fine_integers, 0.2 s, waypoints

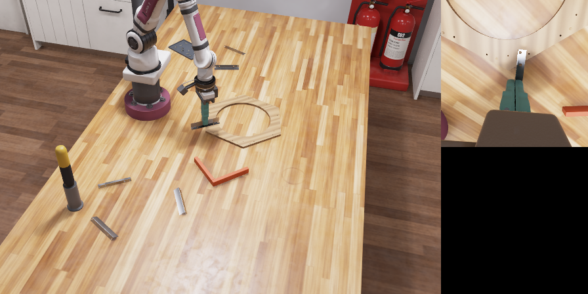R 250 -100 65, 0 -1 -100, 59 -81 1, 0. Camera 603 -1361 1107, -17 73 -66, 97 25 2
25012,-9981,6499,29771,9697,-39,0

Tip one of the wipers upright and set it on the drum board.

25106,-8223,6399,27831,14514,-62,0
